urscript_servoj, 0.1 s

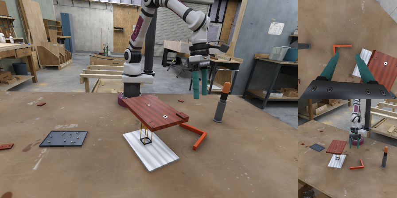R joints -28 23 93 -13 58 154, 409 229 219, 19 14 -97, 61 -79 1, 53. Camera 910 -54 407, -91 16 -38, 15 99 7
servoj([-0.4944, 0.4068, 1.6275, -0.2284, 1.0114, 2.6811])
rq_move(85)

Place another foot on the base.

servoj([-0.6141, 0.4607, 1.5568, -0.2873, 1.1630, 2.6313])
